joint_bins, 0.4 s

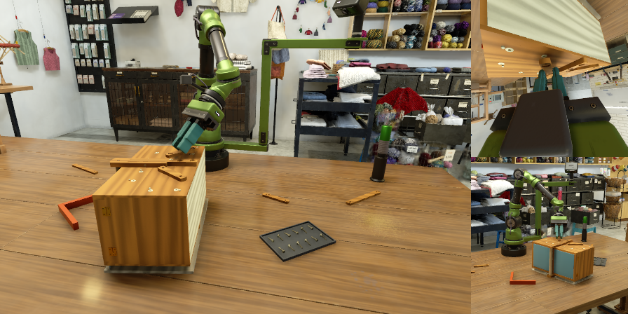R joints -34 4 -5 124 -75 55 -89, 398 60 198, 58 -41 -71, 58 81 0, 15. Camera 1021 324 400, -93 -19 -33, -21 98 1

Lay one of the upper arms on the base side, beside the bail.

128 131 128 131 125 124 135 1
